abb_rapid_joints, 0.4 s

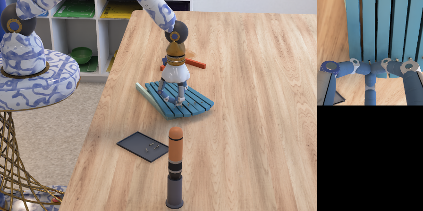R joints -2 47 -5 94 6 40 -2, 563 -12 58, 0 0 -100, 100 -7 0, 0, tips 0 -7 132, 7 4 133, -6 4 133. Torso joints 530. Base. Camera 632 -1567 903, -7 87 -48, 100 8 0
MoveAbsJ [-2.5,46.7,-5.5,93.8,6.3,39.8,-1.9], vmax, fine, tool0;
g_MoveTo 0.0;
Set_thumb [0.0,-7.5,132.2];
Set_index [7.2,4.3,132.9];
Set_middle [-6.0,3.8,132.5];
Set_torso [530.5];
Set_base [0.0,0.0,0.0];

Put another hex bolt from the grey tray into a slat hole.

MoveAbsJ [-1.9,46.6,-5.5,93.2,6.2,40.6,-2.4], vmax, fine, tool0;
Set_thumb [0.0,-2.8,128.7];
Set_index [-0.6,0.2,126.9];
Set_middle [0.9,-0.5,126.8];
Set_base [-0.1,0.1,0.0];
